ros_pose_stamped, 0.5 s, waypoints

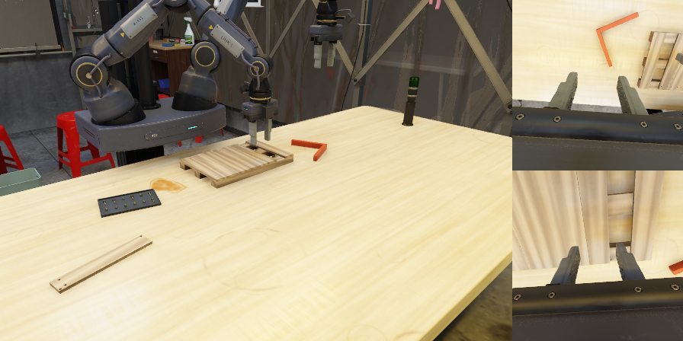R 390 183 89, 0 1 -100, -3 100 1, 48. L 400 451 299, -1 0 -100, 0 -100 0, 53. Base. Camera 1278 -554 477, -71 58 -40, 63 78 0
right_pose: {position: {x: 0.3904, y: 0.1833, z: 0.0887}, orientation: {x: 0.015, y: -1.000, z: -0.005, w: 0.001}}
right_gripper: {position: 0.0476}
left_pose: {position: {x: 0.4003, y: 0.4508, z: 0.2987}, orientation: {x: -1.000, y: 0.000, z: 0.004, w: 0.002}}
left_gripper: {position: 0.0525}
base: {forward: 0.0000, left: 0.0000, turn_left: 0.000}

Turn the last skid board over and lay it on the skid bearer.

right_pose: {position: {x: 0.3921, y: 0.1772, z: 0.1044}, orientation: {x: 0.006, y: -1.000, z: 0.002, w: -0.002}}
right_gripper: {position: 0.0516}
base: {forward: 0.0001, left: -0.0001, turn_left: 0.000}
